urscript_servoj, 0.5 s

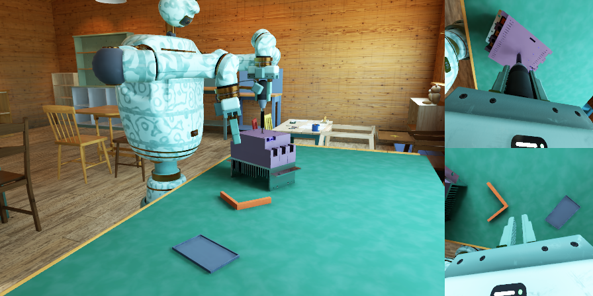R joints 90 65 -86 116 112 -97 56, 453 -289 252, 15 7 -99, 43 -90 0, 14. L joints 96 27 -77 109 141 -130 35, 413 83 338, 0 1 -100, 100 -8 0, 37. Torso joints 356. Base. Camera 800 -1144 445, -41 88 -23, 91 41 -1
servoj([1.5627, 1.1290, -1.4957, 2.0290, 1.9518, -1.6948, 0.9785]) # right
rq_move(224) # right
servoj([1.6744, 0.4654, -1.3369, 1.9069, 2.4638, -2.2631, 0.6139]) # left
rq_move(169) # left
set_torso([0.356])
set_base([0.000, 0.000, 0.0000])

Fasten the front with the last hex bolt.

servoj([1.5604, 1.1284, -1.4963, 2.0283, 1.9488, -1.6927, 0.9778]) # right
servoj([1.6342, 0.4657, -1.3184, 1.9173, 2.4446, -2.2841, 0.6295]) # left
rq_move(193) # left
set_torso([0.357])
